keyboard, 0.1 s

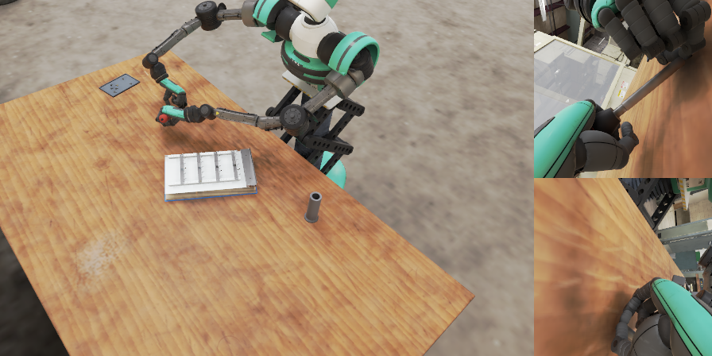R -313 1113 1369, -4 85 -52, 100 6 1, 0, tips 19 40 107, 19 52 108, 7 45 63, -11 43 56, -22 41 51. L -357 1094 1243, -64 73 -25, 73 47 -49, 0, tips 35 -63 103, 20 -37 68, 5 -36 68, -9 -32 64, -22 -30 62. Base. Camera 1115, 4 74 67, 100 -6 0

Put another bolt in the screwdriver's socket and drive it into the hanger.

R> e2 l1 thumb -1 1 0
